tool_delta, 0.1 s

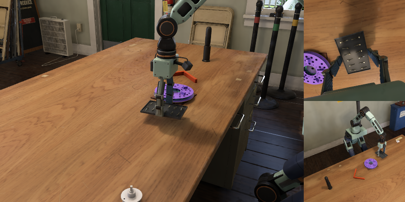R 49 453 930, 0 100 0, -35 0 -94, 95. Base. Camera 509, 0 42 91, 100 -1 0

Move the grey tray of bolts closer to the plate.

R509494516500500496491 B500500500
